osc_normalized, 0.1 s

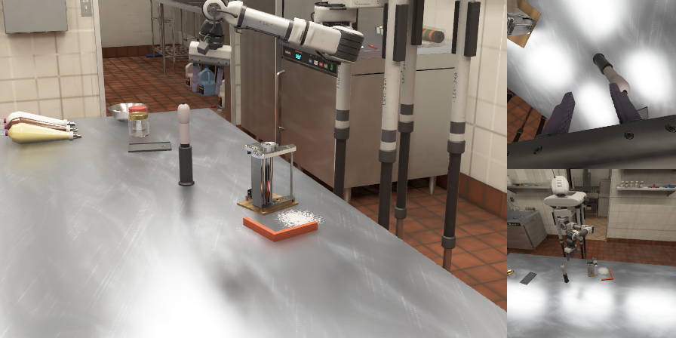R 736 203 292, 9 -16 -98, 94 -32 14, 52. Base. Camera 1280 1997 648, -34 -89 -30, -93 36 -1

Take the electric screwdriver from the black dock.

[0.069, -0.097, -0.017, 0.088, 0.016, -0.064, 0.00, 0.000, 0.000, 0.000]
